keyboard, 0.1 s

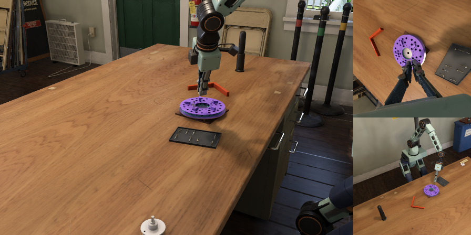R 88 389 1060, -1 90 44, 25 43 -87, 6. Base. Camera 509, 0 42 91, 100 -1 0

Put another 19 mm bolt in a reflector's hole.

> w9 k2 e4 j4
